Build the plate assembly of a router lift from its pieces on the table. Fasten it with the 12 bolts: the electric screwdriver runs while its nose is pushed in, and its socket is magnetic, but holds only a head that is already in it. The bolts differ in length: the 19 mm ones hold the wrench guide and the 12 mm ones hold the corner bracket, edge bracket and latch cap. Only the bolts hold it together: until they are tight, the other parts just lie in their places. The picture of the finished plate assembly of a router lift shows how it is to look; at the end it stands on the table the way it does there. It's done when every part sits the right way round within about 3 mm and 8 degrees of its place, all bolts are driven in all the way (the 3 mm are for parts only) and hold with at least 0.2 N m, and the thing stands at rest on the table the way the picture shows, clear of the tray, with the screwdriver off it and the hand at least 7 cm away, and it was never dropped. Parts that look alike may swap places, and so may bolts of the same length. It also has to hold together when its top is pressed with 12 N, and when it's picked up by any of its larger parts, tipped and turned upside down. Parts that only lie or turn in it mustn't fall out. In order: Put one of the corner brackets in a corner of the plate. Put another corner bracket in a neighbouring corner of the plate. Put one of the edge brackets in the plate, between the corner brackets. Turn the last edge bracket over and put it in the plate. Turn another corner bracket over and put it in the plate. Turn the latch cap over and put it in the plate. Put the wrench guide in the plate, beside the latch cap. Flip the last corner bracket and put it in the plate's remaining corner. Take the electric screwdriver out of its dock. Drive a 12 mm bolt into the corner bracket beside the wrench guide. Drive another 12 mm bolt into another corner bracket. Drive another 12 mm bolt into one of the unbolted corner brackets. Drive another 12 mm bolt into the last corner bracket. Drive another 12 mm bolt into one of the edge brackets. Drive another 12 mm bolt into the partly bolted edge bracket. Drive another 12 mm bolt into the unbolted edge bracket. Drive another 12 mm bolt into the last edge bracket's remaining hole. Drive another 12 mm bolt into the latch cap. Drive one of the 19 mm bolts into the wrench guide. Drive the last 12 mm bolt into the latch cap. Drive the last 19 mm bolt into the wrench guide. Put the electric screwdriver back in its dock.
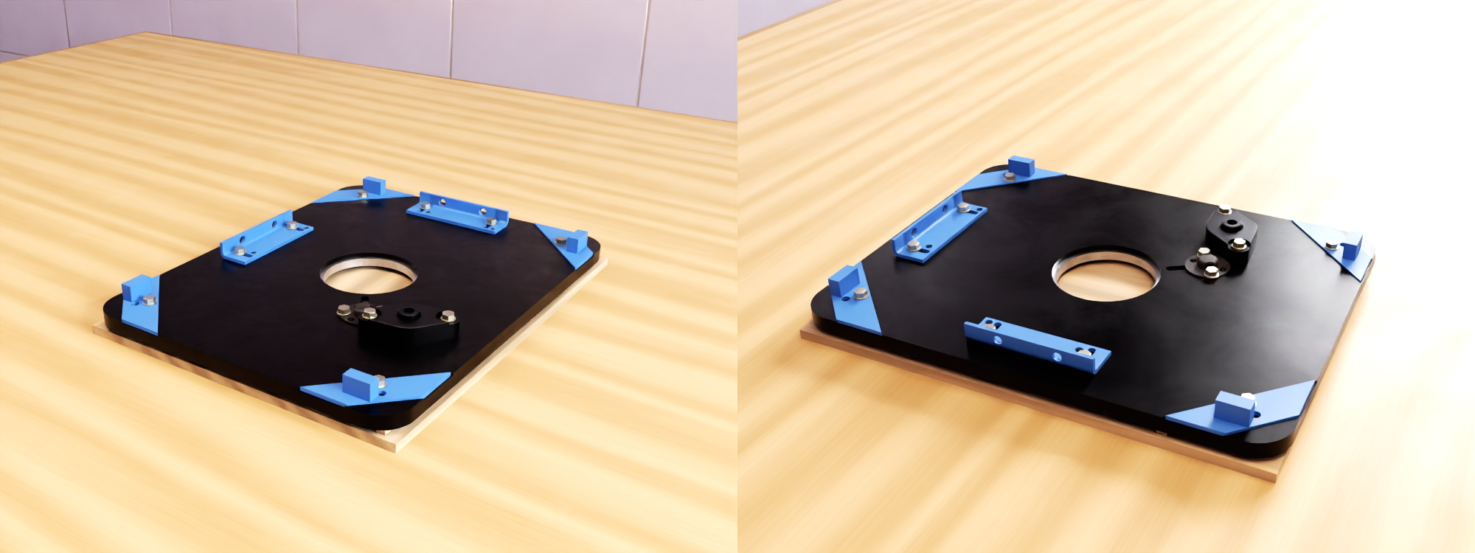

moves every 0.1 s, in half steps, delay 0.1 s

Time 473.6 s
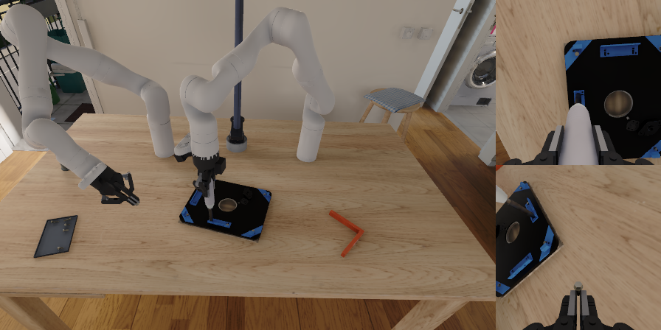C540 R415672406564577496441546434003e341557463 L475651402500600500532500595029e528546453

R534498515475474490500
R534500519475474490500 L500514500
R536498519473474491500
R536496521471474493500
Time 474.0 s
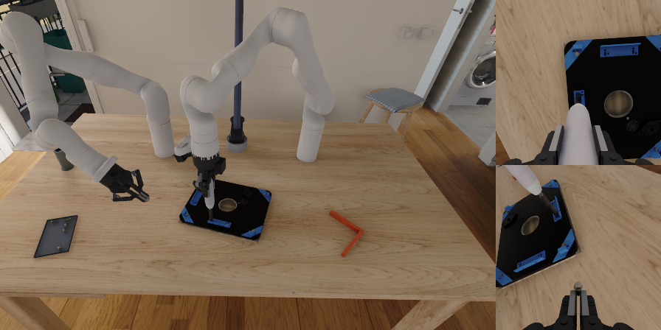C540 R422671409569573495455537419003e336562465 L475651402500600500532500595029e528546453

R534496519473476493500
R536496517473476491500
R536494517471478491500 L498512500
R538494518471478493500
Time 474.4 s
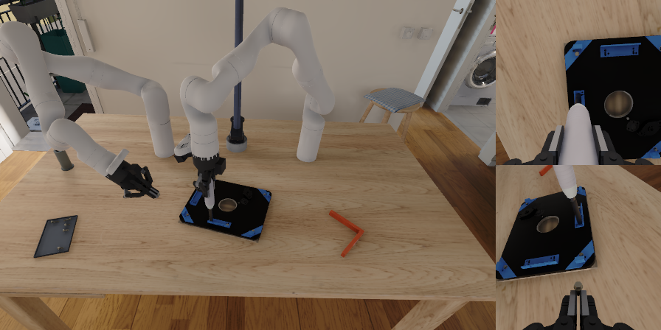C540 R429670412574567494473521406003e330569467 L475651402500600500532500595029e528546453

R532494515475480494500 L498506500
R523496512481484494500 L500496500
R515498509487490495500 L500486500
R511498505492494497500 L500476500
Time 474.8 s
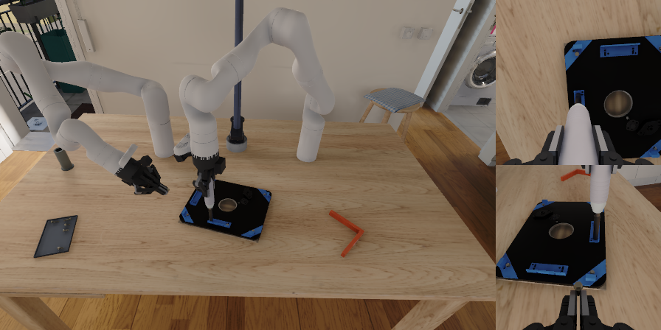C540 R436669416577563493488504401003e325576467 L475650402500600500532500595029e528546453

R506498501496496498500 L500460498
R502498502498498500500 L502446498
R502500500 L506456499
L504468500
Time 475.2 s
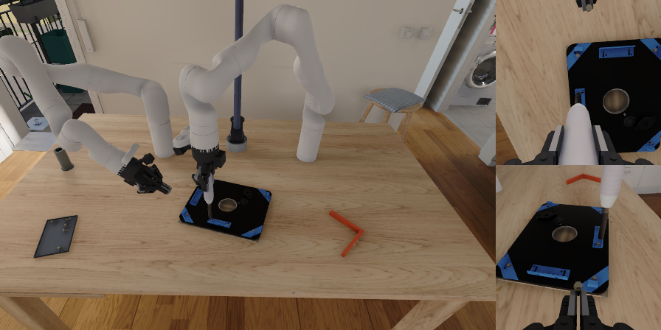C540 R438669417579561493491500400003e324578467 L475644402499600500532500595029e530544454

L500480500
hold
hold
hold
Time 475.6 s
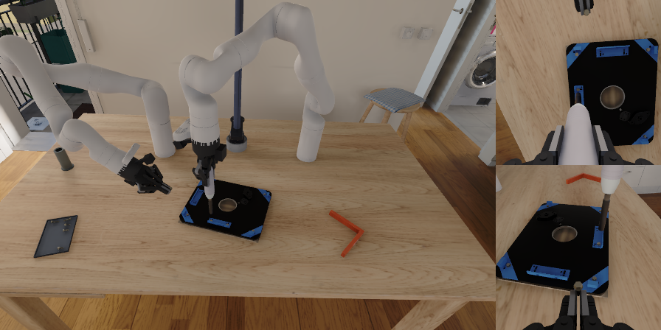C540 R438669416578562493491500400003e324578467 L475639402500600500532500595029e531543455

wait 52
L496494500
L487486507500502504500
L474474519501504508500
L459458530499508514500
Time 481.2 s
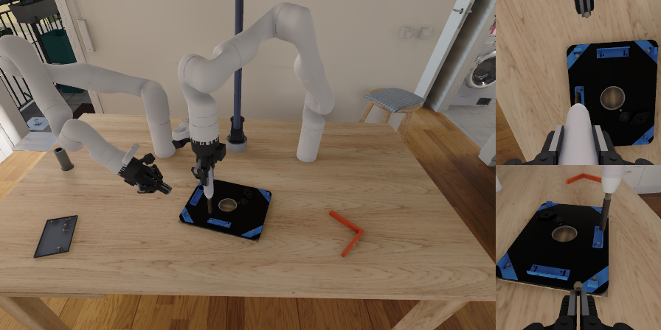C540 R438669416578562493491500400003e324578467 L474638402499600500532500595029e531543455

L443442538500510520500
L434434543500512522500
L434436543500512522500
L439452538500510520500
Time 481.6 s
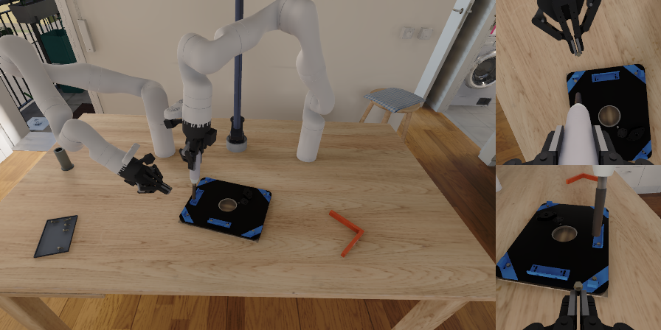C540 R438669416578562493491500400003e324578467 L463628409486599500538505592029e534539459

L449470529500508518500
L465496515
L480512506501502506500
L490516501
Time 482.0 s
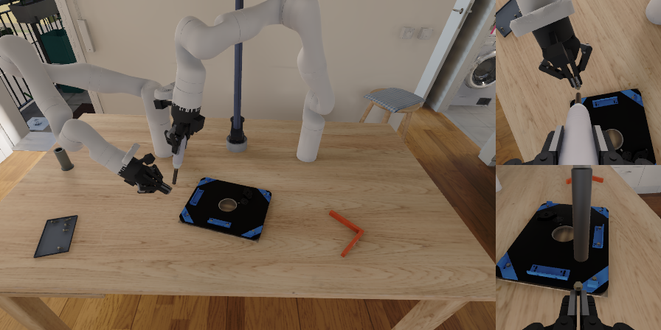C540 R438669416578562493491500400003e324578467 L453621416475597501543510590029e535537462

L496512502
L498504502
L498502502
L498500500
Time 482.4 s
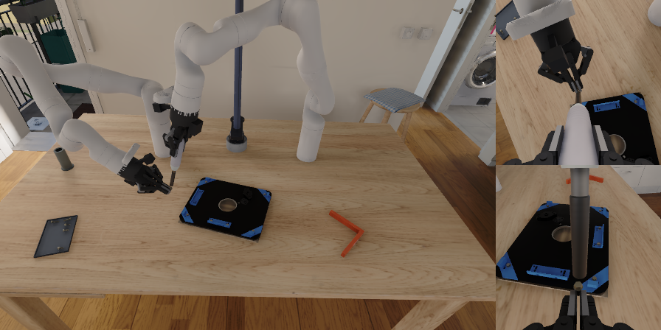C540 R438669416578562493491500400003e324578467 L451624416474596502543510590029e535538461

hold
hold
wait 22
L500502500
L500506502
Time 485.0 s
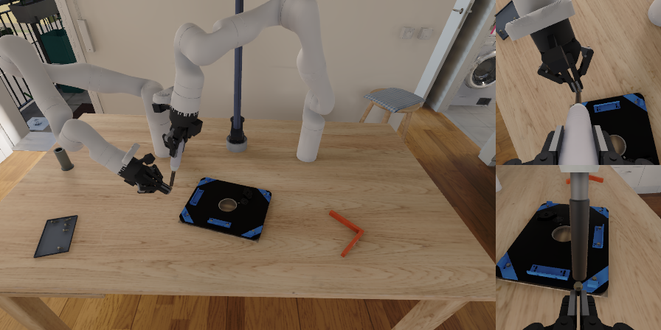C540 R438669416578562493491500400003e324578467 L451624416474596502543510590029e535538461

L500508502
R500498500 L498508502
L498506500
L498506502
